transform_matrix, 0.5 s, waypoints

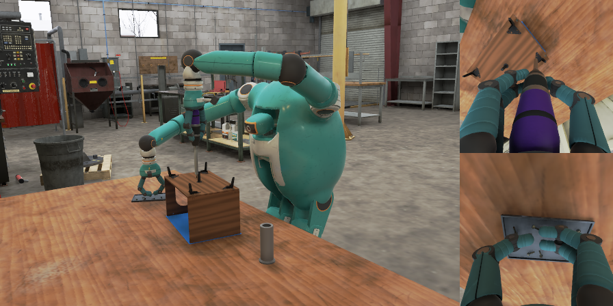R 487 -338 779, -4 -1 -100, 94 -34 -3, 7, tips 0 -12 129, 12 11 130, -12 11 130. L 516 159 1108, 2 -2 -100, 79 62 0, 21, tips 0 19 144, 12 -19 146, -12 -18 146. Base. Camera 1099 1338 1319, -51 -84 -20, -85 52 -3
right matrix: 0.335 0.941 -0.039 0.487 0.942 -0.336 -0.014 -0.338 -0.027 -0.032 -0.999 0.779; gripper: 0.007; thumb: 0.000 -0.012 0.129; index: 0.012 0.011 0.130; middle: -0.012 0.011 0.130
left matrix: -0.617 0.787 0.017 0.516 0.787 0.617 -0.018 0.159 -0.025 0.003 -1.000 1.108; gripper: 0.021; thumb: 0.000 0.019 0.144; index: 0.012 -0.019 0.146; middle: -0.012 -0.018 0.146
base: 0.000 0.000 0.000

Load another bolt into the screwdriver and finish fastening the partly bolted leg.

right matrix: 0.336 0.941 -0.039 0.486 0.942 -0.336 -0.014 -0.338 -0.026 -0.032 -0.999 0.779; index: 0.012 0.011 0.131
left matrix: -0.640 0.768 0.014 0.517 0.768 0.640 -0.010 0.162 -0.017 0.004 -1.000 1.070; gripper: 0.006; thumb: 0.000 -0.010 0.129; index: 0.012 0.006 0.134; middle: -0.012 0.003 0.137
